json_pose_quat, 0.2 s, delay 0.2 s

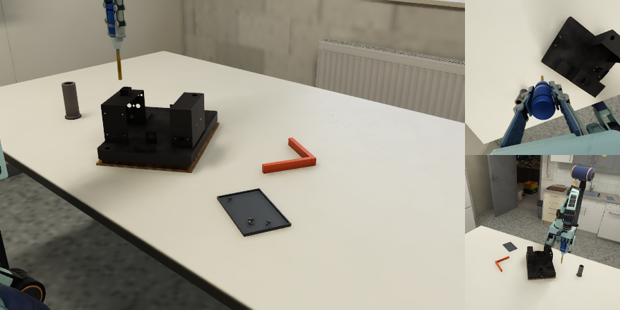R 550 182 268, 0 0 -100, -15 -99 0, 36. Base. Camera -203 -953 514, 66 62 -42, 69 -73 0
{"arm": {"position": [0.550, 0.182, 0.268], "rotation": [0.001, -0.997, 0.077, 0.001], "gripper": 0.036}, "base": [0.000, 0.000, 0.000]}

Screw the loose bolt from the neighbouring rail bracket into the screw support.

{"arm": {"position": [0.605, 0.111, 0.248], "rotation": [-0.001, -0.964, 0.265, -0.003], "gripper": 0.001}}
